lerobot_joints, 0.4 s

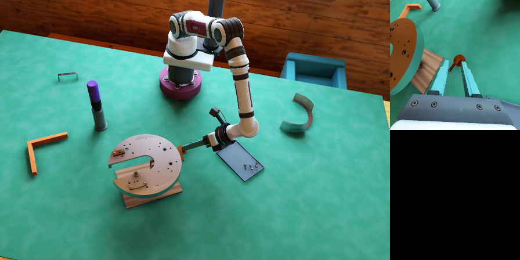R joints -38 55 92 -58 85 -14, 330 98 47, -7 -71 -70, -77 49 -41, 30. Camera 1067 175 1042, -63 -6 -77, -18 98 7
{"j1.pos": -37.9, "j2.pos": 55.4, "j3.pos": 91.6, "j4.pos": -57.7, "j5.pos": 85.0, "j6.pos": -13.8, "grip.pos": 38}

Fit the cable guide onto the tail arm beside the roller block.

{"j1.pos": -35.8, "j2.pos": 46.7, "j3.pos": 104.0, "j4.pos": -54.0, "j5.pos": 67.3, "j6.pos": -20.0, "grip.pos": 38}
